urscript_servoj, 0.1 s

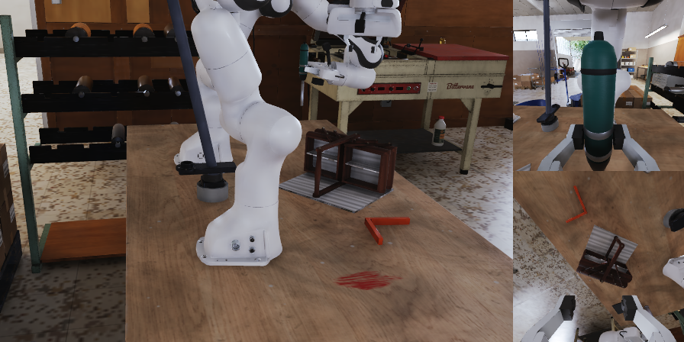R joints 22 -29 8 124 4 84 -32, 400 -149 489, 1 0 -100, -87 50 -1, 52. L joints -6 26 5 104 5 150 6, 400 352 349, -98 -6 17, -6 100 0, 30. Camera -231 -1581 674, 22 91 -34, 98 -22 3
servoj([0.3833, -0.5032, 0.1341, 2.1654, 0.0617, 1.4746, -0.5520]) # right
rq_move(88) # right
servoj([-0.1064, 0.4497, 0.0932, 1.8213, 0.0864, 2.6106, 0.1027]) # left
rq_move(158) # left

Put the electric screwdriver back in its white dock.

servoj([0.3834, -0.5037, 0.1335, 2.1657, 0.0627, 1.4745, -0.5526]) # right
servoj([-0.1834, 0.4365, 0.2078, 1.8585, -0.2634, 2.5951, -0.1189]) # left
rq_move(250) # left
